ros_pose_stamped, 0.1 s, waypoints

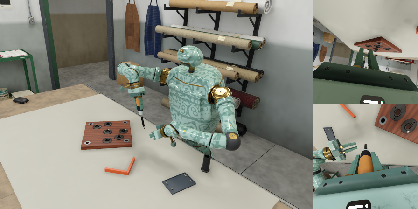R 460 -88 249, 0 35 -93, 1 -93 -35, 31. L 454 36 112, 0 -82 -58, 100 -1 1, 15. Base. Camera 1249 939 863, -61 -68 -42, -75 66 4
right_pose: {position: {x: 0.4604, y: -0.0878, z: 0.2487}, orientation: {x: -0.984, y: -0.003, z: -0.003, w: 0.180}}
right_gripper: {position: 0.0311}
left_pose: {position: {x: 0.4544, y: 0.0360, z: 0.1118}, orientation: {x: 0.633, y: 0.624, z: -0.323, w: 0.326}}
left_gripper: {position: 0.0145}
base: {forward: 0.0000, left: 0.0000, turn_left: 0.000}

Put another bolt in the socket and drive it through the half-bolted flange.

right_pose: {position: {x: 0.4709, y: -0.1367, z: 0.2387}, orientation: {x: -0.992, y: -0.002, z: -0.001, w: 0.130}}
right_gripper: {position: 0.0003}
left_pose: {position: {x: 0.4581, y: 0.0858, z: 0.1018}, orientation: {x: 0.664, y: 0.632, z: -0.276, w: 0.289}}
base: {forward: -0.0001, left: 0.0000, turn_left: 0.000}
